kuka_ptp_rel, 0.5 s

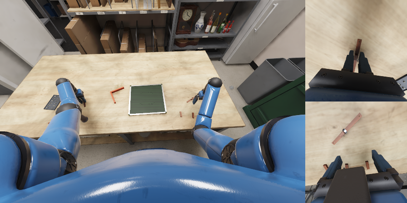R joints 25 19 95 0 -115 -25, 496 -409 65, 0 0 -100, 0 -100 0, 94. L joints 35 50 34 0 -85 -13, 582 565 25, -1 0 -100, -38 93 0, 19. Torso joints 617. Base. Camera 98 -4 767, 52 -3 -86, -6 -100 0

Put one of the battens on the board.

L: PTP_REL {A1 0.04, A2 0.93, A3 -3.08, A4 0.01, A5 2.15, A6 -0.04}
